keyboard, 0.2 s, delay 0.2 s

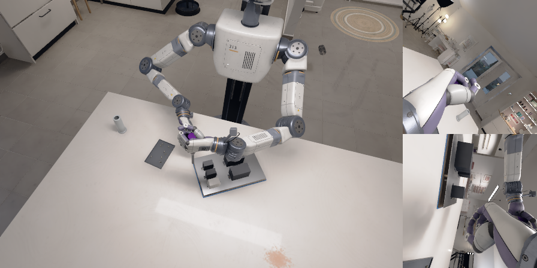R -66 922 549, -39 47 -79, 83 -20 -52, 0, tips 18 41 106, 19 54 107, 7 44 67, -10 42 60, -22 41 53. L -66 690 499, -68 -7 73, 72 10 69, 0, tips 42 -65 100, 20 -38 75, 5 -38 74, -10 -36 73, -25 -39 72. Base. Camera 1784, 2 83 56, 100 -2 0

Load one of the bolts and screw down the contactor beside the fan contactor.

R> a1 r7 k3 q5 j5
